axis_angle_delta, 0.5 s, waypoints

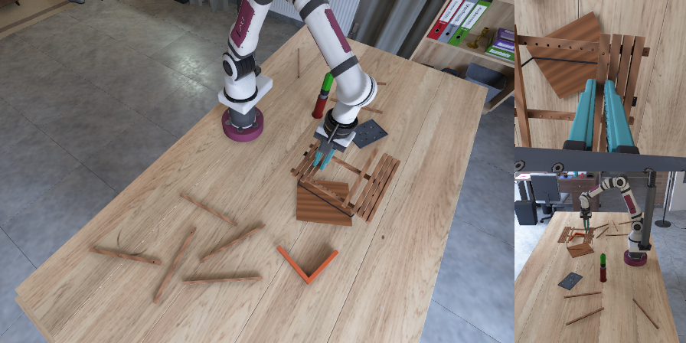R 364 -115 191, 0 -7 -100, -100 3 0, 10. Camera 410 -489 725, -28 41 -87, 82 57 0

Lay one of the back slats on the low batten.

position: -0.1 -0.1 -0.7; gripper: 0.7
